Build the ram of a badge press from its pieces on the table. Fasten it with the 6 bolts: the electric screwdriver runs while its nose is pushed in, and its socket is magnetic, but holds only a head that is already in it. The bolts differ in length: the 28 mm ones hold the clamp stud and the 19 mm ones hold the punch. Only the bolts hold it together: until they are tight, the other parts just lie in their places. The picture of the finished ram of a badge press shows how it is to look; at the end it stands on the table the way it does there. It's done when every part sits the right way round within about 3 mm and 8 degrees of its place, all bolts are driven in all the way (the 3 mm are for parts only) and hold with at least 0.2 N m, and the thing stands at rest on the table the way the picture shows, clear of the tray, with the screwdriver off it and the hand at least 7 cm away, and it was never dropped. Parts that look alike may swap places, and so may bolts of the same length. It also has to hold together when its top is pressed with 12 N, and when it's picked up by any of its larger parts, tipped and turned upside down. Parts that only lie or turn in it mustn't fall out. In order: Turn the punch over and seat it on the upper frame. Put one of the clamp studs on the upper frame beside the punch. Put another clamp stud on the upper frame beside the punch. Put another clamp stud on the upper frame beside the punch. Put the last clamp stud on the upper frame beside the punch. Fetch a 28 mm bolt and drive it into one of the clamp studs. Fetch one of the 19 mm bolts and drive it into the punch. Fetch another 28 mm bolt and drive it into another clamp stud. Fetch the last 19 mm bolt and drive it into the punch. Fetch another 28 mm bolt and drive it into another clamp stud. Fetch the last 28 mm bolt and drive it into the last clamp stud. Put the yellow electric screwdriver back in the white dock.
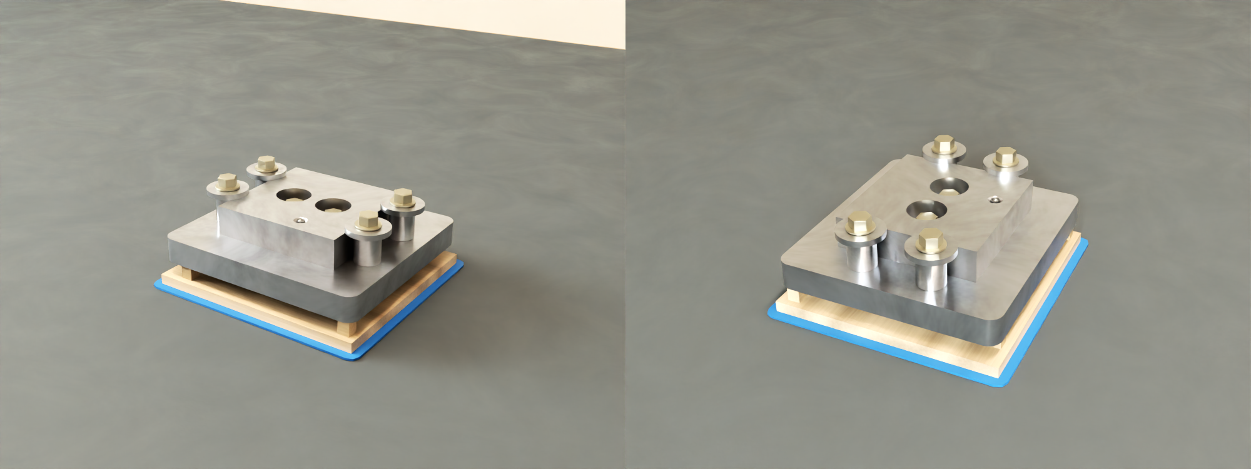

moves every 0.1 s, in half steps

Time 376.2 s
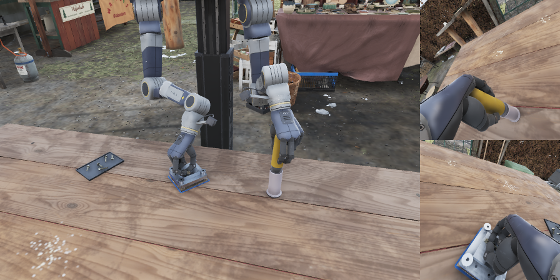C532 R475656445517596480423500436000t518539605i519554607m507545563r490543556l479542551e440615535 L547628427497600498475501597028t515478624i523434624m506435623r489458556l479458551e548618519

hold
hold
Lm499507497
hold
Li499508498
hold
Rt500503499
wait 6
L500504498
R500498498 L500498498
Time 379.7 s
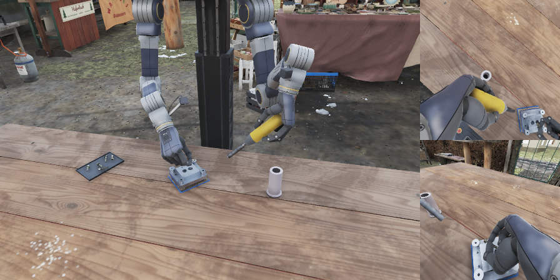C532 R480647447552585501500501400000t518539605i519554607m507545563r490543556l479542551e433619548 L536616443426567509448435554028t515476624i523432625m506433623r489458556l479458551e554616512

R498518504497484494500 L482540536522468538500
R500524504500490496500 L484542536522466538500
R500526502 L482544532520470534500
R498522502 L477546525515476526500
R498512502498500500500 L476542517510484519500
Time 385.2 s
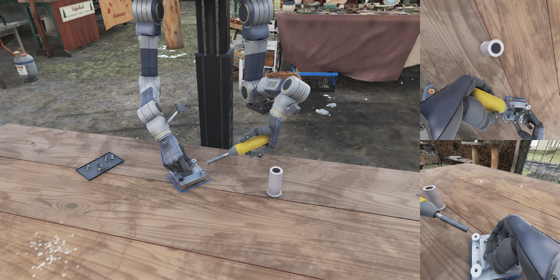C532 R479654448554584504508500400000t518539606i519554607m507545563r490543556l479542551e432618548 L525635451406534493465409523028t517475624i523431625m507433623r489458556l479458551e542620532

R492504499 L486504502t501473491
R490506499500498502500 L482506502498500502500
R488508501 L480508502
R490506501 L478510501498500502500
R492504503 L478510501
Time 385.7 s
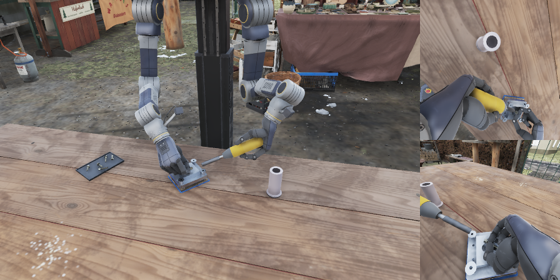C532 R477656447553585505509500400000t518539606i519554607m507545563r490543556l479542551e432618547 L521637451406533493466409523028t516475624i523431625m507433623r489458556l479458551e541620534

L482506500500500502500
R496500502 L488502501500500502500
R498500502
hold
Lm499512495
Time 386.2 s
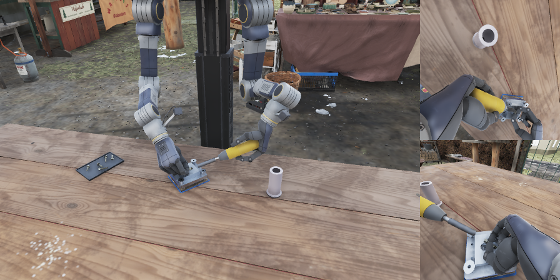C532 R476656447553585505509500400000t518539606i519554607m507545563r490543556l479542551e432618547 L518639451405532493468408523028t515475624i523431625m507433623r489458556l479458551e541620535

hold
hold
hold
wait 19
Rt500505497
hold
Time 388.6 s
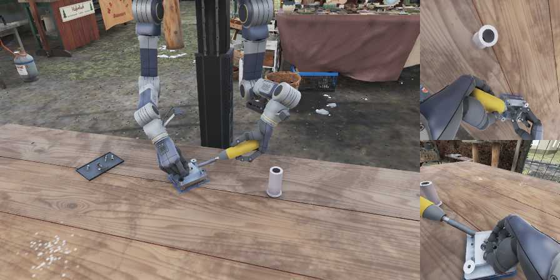C532 R476656447553585505509500400000t518539606i519554607m507545563r490543556l479542551e432618547 L518639451405532493468408523028t515475624i522431625m506433623r489458556l479458551e541620535

hold
hold
Ri501495496
hold
Lm500513494
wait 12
L498498502
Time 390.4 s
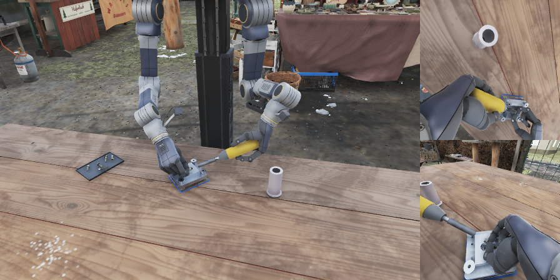C532 R476656447553585505509500400000t518539606i519554607m507545563r490543556l479542551e432618547 L518639451405532493468408523028t515475624i522431625m506433623r489458556l479458551e541620535

L496498502
L492500503
L490500501t502473491
L488502501
L488502499
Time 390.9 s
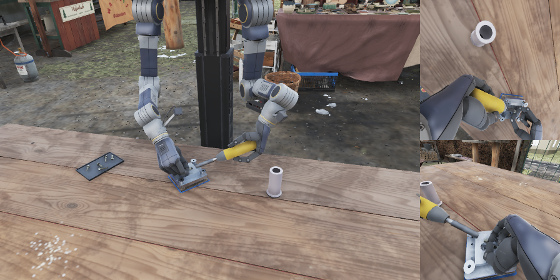C532 R476656447553585505509500400000t518539606i519554607m507545563r490543556l479542551e432618547 L516640451405532493468408523028t515475624i522431625m506433623r489458556l479458551e541620535

L488502499
L488502501
L488502503500500502500
R498496502 L488502501
L490502501
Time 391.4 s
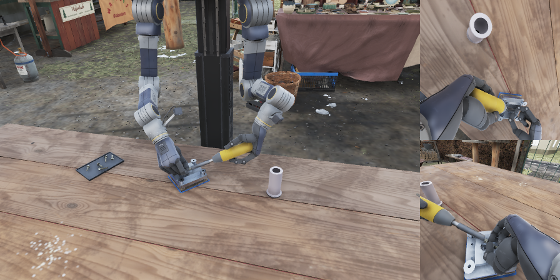C532 R476656447553585505509500400000t518539606i519554607m507545563r490543556l479542551e432618547 L513641450405531493468408523028t515475624i522431625m506433623r489458556l479458551e540620536

L492500503
Ri501494497 L494498503t502470490i499516496m500515494
Rt500504498 L494500503t502473491m500515494
L492500503
hold
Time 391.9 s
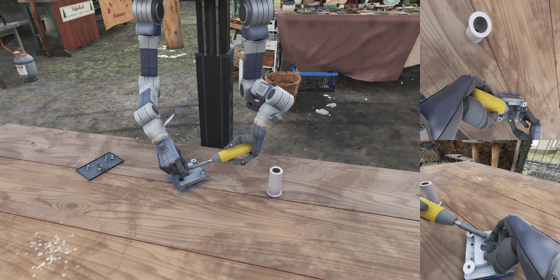C532 R476656447553585505509500400000t518540606i519553607m507545563r490543556l479542551e432618547 L512641450405531493468408523024t514473624i523435624m507434623r489457556l479458551e540620536

R500500504
L493500505t504473491
hold
R500500502 L493500505t505472491
L494498503t505473491m498516493
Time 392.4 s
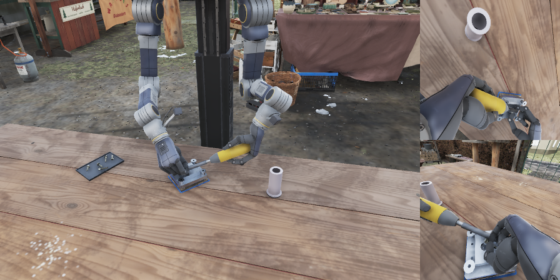C532 R476656447553585505509500400000t518540605i519553607m507545563r490543556l479542551e432618547 L511641451405531493469408523024t515473624i523434625m507434623r489457556l479458551e540620536

hold
L496498502i498514496
hold
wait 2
Lt502473490
hold
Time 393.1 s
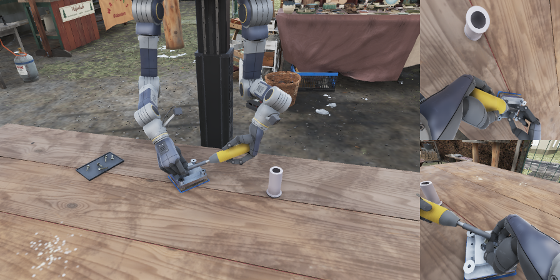C532 R476656447553585505509500400000t518540605i519553607m507545563r490543556l479542551e432618547 L511641451405531493469408523024t516473624i523434625m506434623r489457556l479458551e540620537

Lt501473491m500516492
hold
hold
L500496502500502498500m499516492
hold
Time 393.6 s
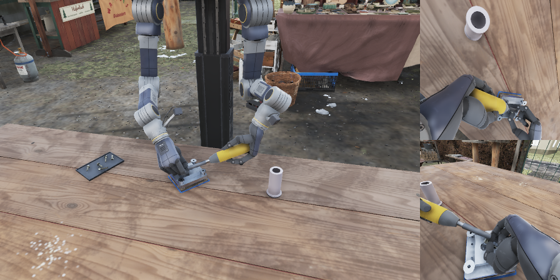C532 R476656447553585505509500400000t518540605i519553607m507545563r490543556l479542551e432618547 L511641451405531493468408523024t515473624i523434625m507434624r489457556l479458551e540620536

hold
L498498502t503473491
hold
Li498513496
Lt503474491
L500498502
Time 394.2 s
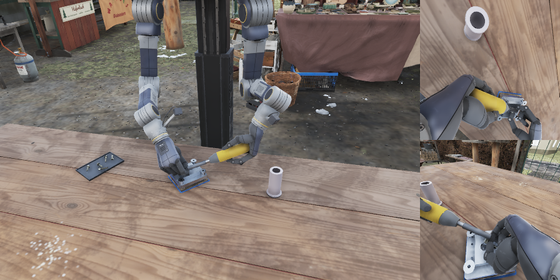C532 R476656447553585505509500400000t518540605i519553607m507545563r490543556l479542551e432618547 L510641451405531494468408523024t515473624i522434625m507434623r489457556l479458551e540620536

hold
Lt503473491
L504496504
L513492505
L521486504
L529482503
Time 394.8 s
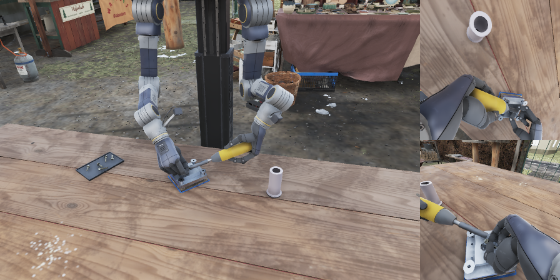C532 R476656447553585505509500400000t518540605i519553607m507545563r490543556l479542551e432618547 L513640451405531494468408523024t516473624i522434625m507434623r489457556l479458551e540620536

Rt500503499i500497498 L531480504t502473491
R500498502m500500502r500499502l500499501 L533480506
R502496504 L533480506
R506494503i501497498m500499503l500499502 L531480504
R509490505t501504498i501496497m500500501l500500501 L529484503
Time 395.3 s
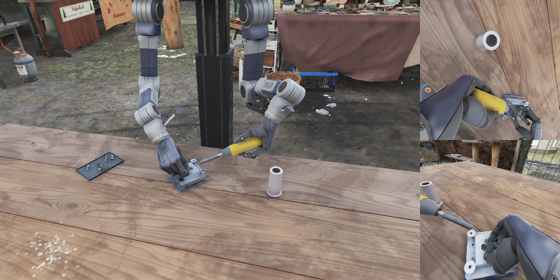C532 R477656447553585505509500400000t518540606i519553607m507545565r490542558l479541552e432618547 L522635452405532494468408523024t515473624i522434625m507434623r489457556l479458551e541620533

R511486505t501505498i501495497 L524486501
R509488505m500500499r500501499l500501499e494498497 L516490500
R506492503m500500498
R502494502t501505497r500501498l500501498 L502498502
R502496504500500500500 L500498502m499516491
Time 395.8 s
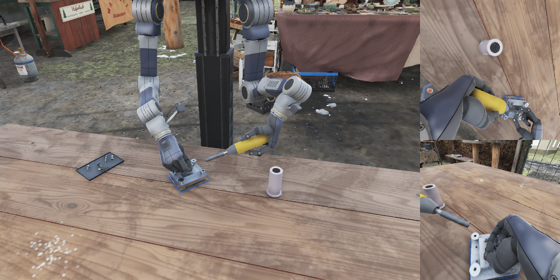C532 R479653448553585505509500400000t518540606i519553607m507545564r490543557l479542552e431618547 L526634452405532494468408523024t515473624i522434625m507434623r489457556l479458551e542620531

hold
hold
Li499514496m499517491
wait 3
Lt503474491
Li499513496
hold
hold
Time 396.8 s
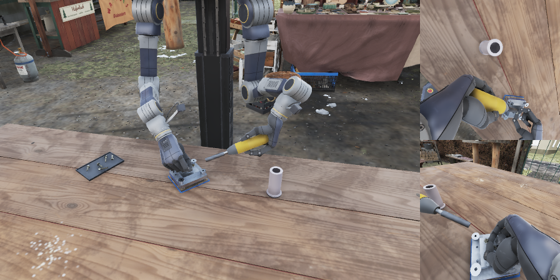C532 R479653448553585505509500400000t518540606i519553607m507545563r490543556l478542551e431618547 L526634452405532494468408523024t515473624i523434625m507434623r489457556l479458551e542620531

hold
hold
hold
hold
hold
hold
Lt504475492
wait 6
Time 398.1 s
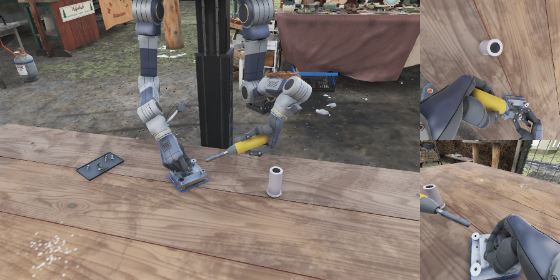C532 R479653448553585505509500400000t518540606i519553607m507545563r490543556l478542551e431618547 L526634452405532494468408523024t516473624i523434625m507434623r489457556l479458551e542620531

Lm498516491
hold
hold
Lt502474491m500517491
Lt502473491i498514495
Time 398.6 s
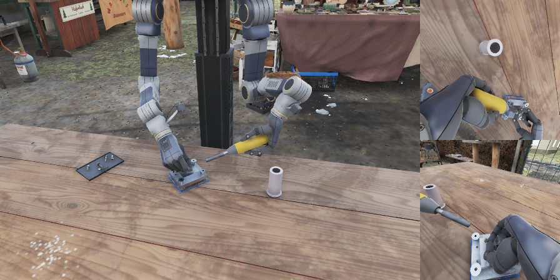C532 R479653448553585505509500400000t518540606i519553607m507545563r490543556l478542551e431618547 L526634452405532494468408523023t517473624i523434625m506435622r489457556l479458551e542620531

Lm500516492
hold
hold
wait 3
Lt501473491
hold
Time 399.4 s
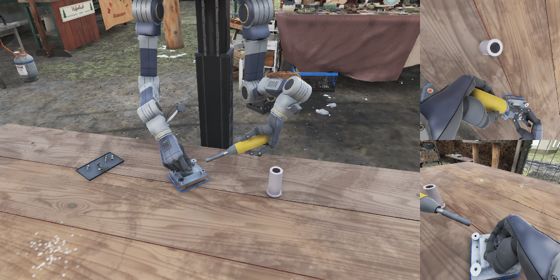C532 R479653448553585505509500400000t518540606i519553607m507545563r490543556l478542551e431618547 L526634452405532494468408523023t517473624i524434625m507435623r489457556l479458551e542620531

hold
hold
hold
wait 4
R498502502 L496500502
R494504501500502496500 L492502503
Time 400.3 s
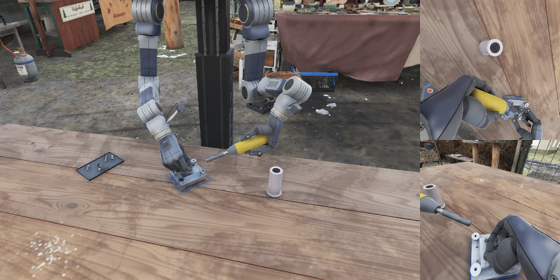C532 R479654448553585505509500400000t518540606i519553607m507545563r490543556l478542551e431618547 L525634452405532494468408523023t516473624i524434625m507435623r489457556l479458551e542620531

R492508501501502494500 L486506504500502498500
R492510499501502494500 L480510502500504496500t503473491
R492508499499502494500t501506497 L476512501502504496500
R492506501 L476510501
R494504503 L482508500500502496500t502473491
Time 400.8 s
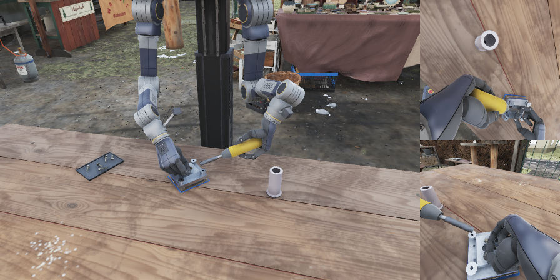C532 R477656447557582504507500400000t518540606i519553607m507545563r490543556l478542551e431618548 L520637452406534497466409523023t516473624i524434625m507435623r489457556l479458551e542620532

R496504502 L486506502
L490502501500502498500
Lm499516492
hold
hold
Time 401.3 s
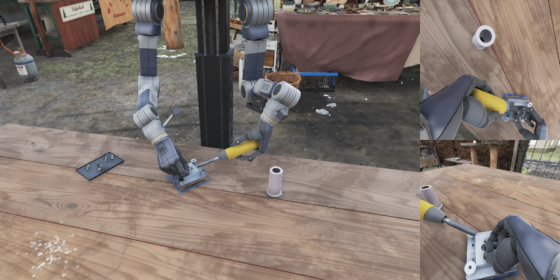C532 R477656447557582504507500400000t519540606i519553607m507545563r490543556l478542551e431618548 L518639451407536498465409524023t516473624i524434625m507435623r489457556l479458551e542620533

hold
hold
hold
hold
hold
Rt500506497
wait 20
Ri501495498
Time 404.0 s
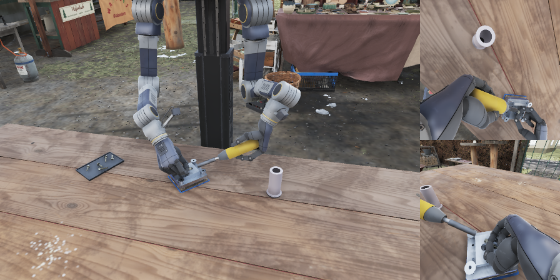C532 R477656447557582504507500400000t519540606i519553607m507545563r490543556l478542551e431618548 L518639451407536498465409524023t516473624i524434625m507435623r489457556l479458551e542620533

hold
hold
hold
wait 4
Lt501473491
hold
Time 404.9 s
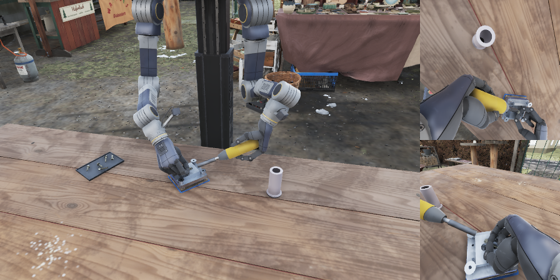C532 R477656447557582504507500400000t518540606i519553607m507545563r490543556l478542551e431618548 L518639451407536498465409524023t516473624i524434625m507435623r489457556l479458551e542620533

hold
Lt502473491
Lt503473491
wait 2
L498498502
L496500502
L492502503
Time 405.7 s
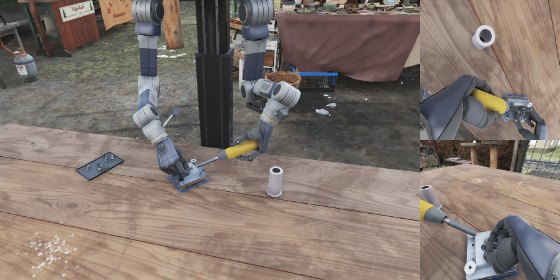C532 R477656447557582504507500400000t518540606i519553607m507545563r490543556l478542551e431618548 L518639451407536498465409524023t515473624i524434625m507435623r489457556l479458551e542620533

L488502503
L486502502502502502500
L486502502
L486502502500502500500
L488502501
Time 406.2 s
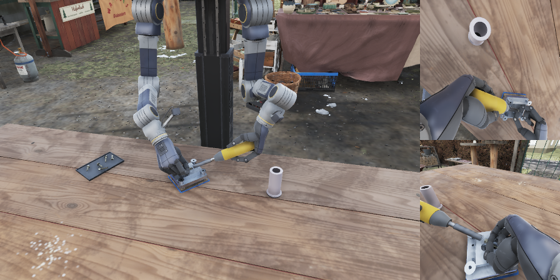C532 R477656447557582504507500400000t518540606i519553607m507545563r490543556l478542551e431618548 L515640452406535499466409523023t515473624i524434625m507435623r489457556l479458551e542620533

R500500504 L490502501
L490502501
Rt500506496 L490500503t503473491
hold
L494500503
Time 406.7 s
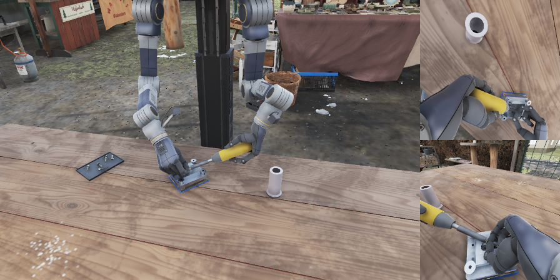C532 R477656447557582504507500400000t518540606i519553607m507545563r490543556l478542551e431618548 L513641451407536499465409523023t516473624i524434625m507435623r489457556l479458551e541620533

L492500501
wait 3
L492498503
hold
L490498503
L490500503
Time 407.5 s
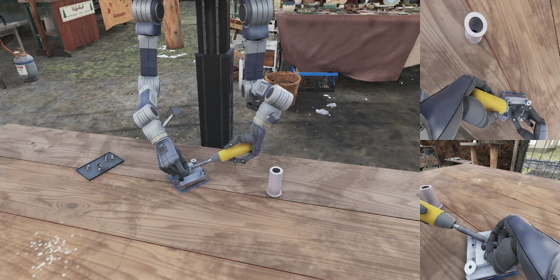C532 R477656447557582504507500400000t518540606i519553607m507545563r490543556l478542551e431618548 L512641451407536499465409523023t516473624i523434625m507435623r489457556l479458551e541620533

L488500501
hold
hold
Rt501506496 L490500503m499515492
hold
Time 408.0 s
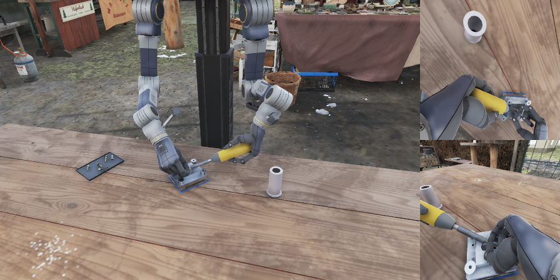C532 R477656447557582504507500400000t518540606i519553607m507545563r490543556l478542551e431618548 L512641451407536500465409523023t516473624i523434625m506435622r489457556l479458551e542620533

hold
Lt504473491
Li498514495
Lt503473491
Lt502473491
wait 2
Lt501473491
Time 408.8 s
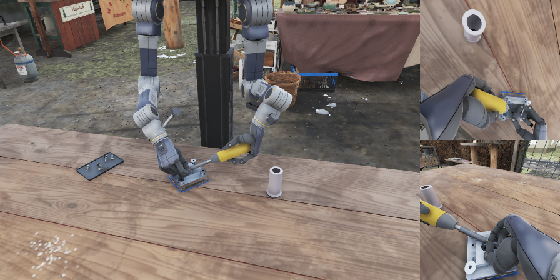C532 R477656447557582504507500400000t518540606i519553607m507545563r490543556l478542551e431618548 L511641451407535499465409523023t517473624i523434624m506435622r489457556l479458551e541620533

hold
hold
hold
Lm500515493
hold
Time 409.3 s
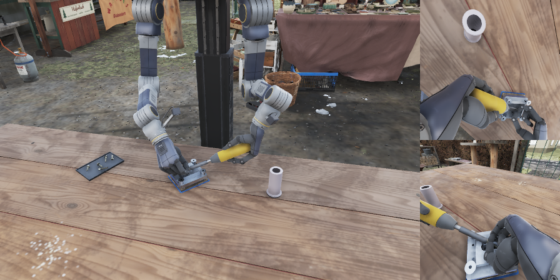C532 R477656447557582504507500400000t518540606i519553607m507545563r490543556l478542551e431618548 L511641451407536499465409523023t516473624i523434624m506435622r489457556l479458551e541620533

Ri501496498
hold
Rt501505497i500497499 Li498514496
R500500502
Rt502504498i500498499
Rm500500501r500500501l500499501
Rt501504498r500499502
Rt501503498i500498500m500500502l500499502
hold
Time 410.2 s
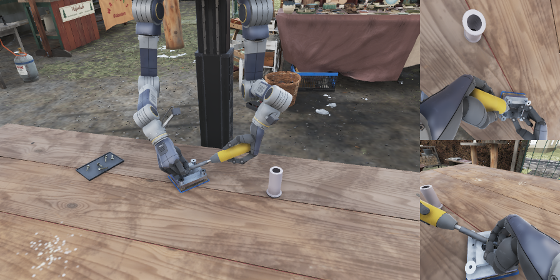C532 R477656447557582504507500400000t518540606i519553607m507545564r490543557l478541552e431618548 L511641451407536499465409523023t516473624i523434625m506435622r489457556l479458551e541620533

Rm500500502r500500501
hold
Rr500500501l500500501
Ri500499500 Lt501473491
hold
Rm500500501 L498496502
Rr500499501 L502496502
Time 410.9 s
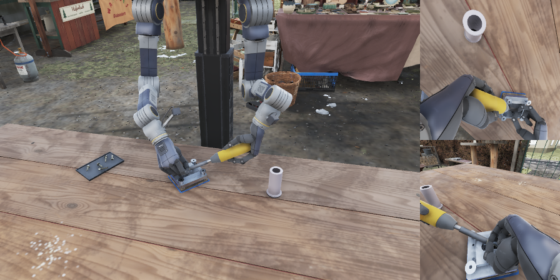C532 R477656447557582504507500400000t518539606i519553607m507544566r490542559l478541554e431618548 L512641451407536500465409523023t515473624i523434625m506435623r489457556l479458551e541620533

L506496501
L512494503
L514490502i498515495
L512490503
Rt499503498
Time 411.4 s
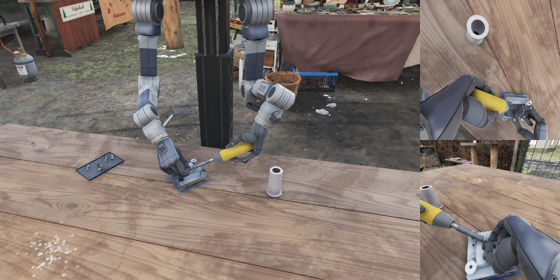C532 R477656447557582504507500400000t519539606i519554608m507544567r490541560l478541554e431618548 L514640451407536500465409523023t515473624i523434625m506435623r489457556l479458551e541620533

hold
hold
hold
hold
Lt503473490
hold
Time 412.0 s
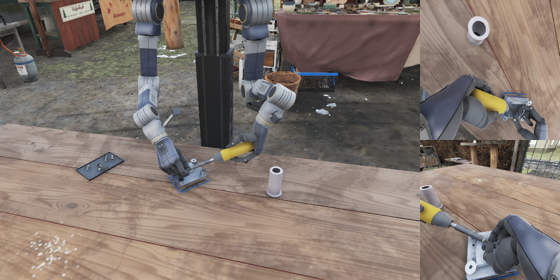C532 R477656447557582504507500400000t519539606i519554608m507544567r490541560l478541554e431618548 L514640451407536499465409523023t515473624i523434625m506435623r489457556l479458551e542620533

hold
Lt503473491
Rt500503499
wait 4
Ri500497499
hold
hold
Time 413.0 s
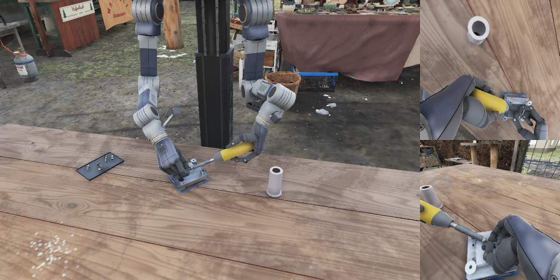C532 R477656447557582504507500400000t519539606i519554608m507544567r490541560l478541554e431618548 L514640451407536500465409523023t516473625i523434625m506435623r489457556l479458551e542620533

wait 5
Rt499503499
hold
hold
hold
R500504502t500502499i501498499
R500502502t500501500i500499500
Rt500499500i500501500
Rt500498500i500502500
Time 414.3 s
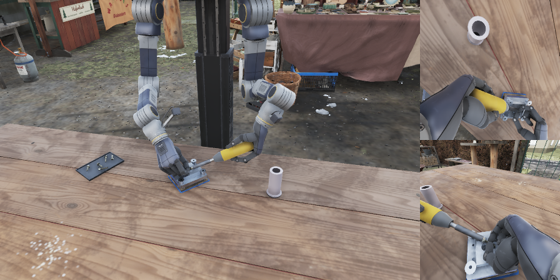C532 R477656447557582504507500400000t519539606i519554608m507544567r490541560l478541554e431618548 L514640451407536500465409523023t516473625i523434625m506435623r489457556l479458551e542620533

Rt500497500i500503500
hold
R498498502t500496501i499505501
R498494502t500495501i499505501
R496490500i498507501
